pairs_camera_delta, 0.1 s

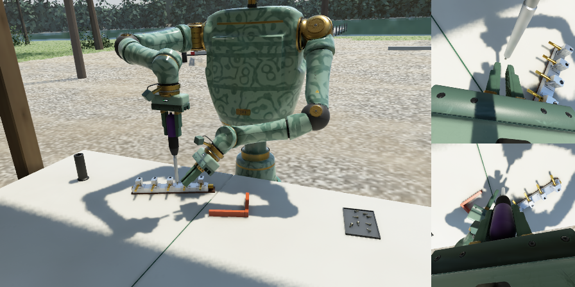R -136 -37 1040, 4 94 34, -91 -11 41, 32. L -101 128 1110, -70 71 -1, -34 -32 88, 11. Base. Camera 618, -4 -93 -35

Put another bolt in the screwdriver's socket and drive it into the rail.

R: position x=-3 y=-11 z=-1 grip=-32 | L: position x=+47 y=-5 z=-6 rotation rx=+2.0 ry=+1.8 rz=-5.1 grip=+4
